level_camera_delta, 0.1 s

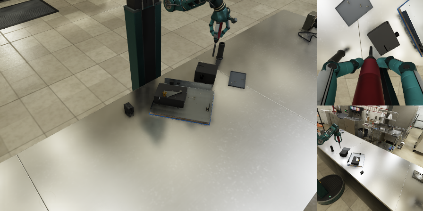R 321 675 1260, 0 100 1, -99 0 -14, 28, tips 0 -23 152, 20 12 151, -19 11 152. Base. Camera 932, 0 69 72, 100 0 0

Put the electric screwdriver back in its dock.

R518495536501482500485t502527485i465485478m530494484 B500500500
